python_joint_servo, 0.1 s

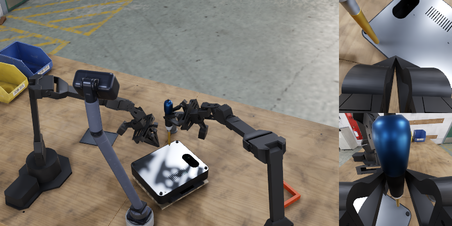R joints 48 18 90 79 45 85, 335 42 238, -9 94 -34, 100 9 0, 29. L joints 54 7 109 23 38 139, 289 74 110, 7 -51 -86, -99 -17 2, 0. Camera -810 -521 1282, 70 34 -63, 42 -91 -2
right.servo_j([0.831, 0.308, 1.565, 1.378, 0.786, 1.483])
right.gripper.move(0.029)
left.servo_j([0.937, 0.121, 1.911, 0.405, 0.669, 2.420])
left.gripper.move(0.000)

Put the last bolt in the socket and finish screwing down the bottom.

right.servo_j([0.829, 0.312, 1.562, 1.374, 0.791, 1.486])
right.gripper.move(0.024)
